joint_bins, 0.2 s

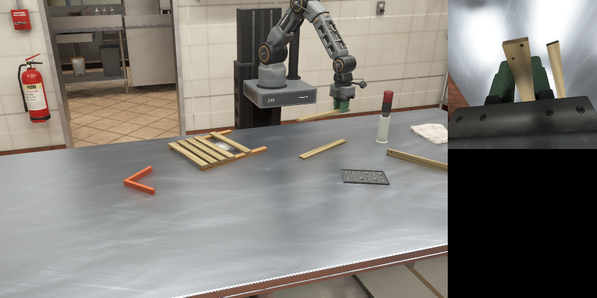R joints -19 34 105 0 41 95, 487 152 124, 1 1 -100, 97 24 2, 26. Torso joints 496. Base. Camera 1923 -715 638, -89 22 -40, 25 97 -2

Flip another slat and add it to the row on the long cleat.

147 116 134 130 135 83 1 128 128 128 128
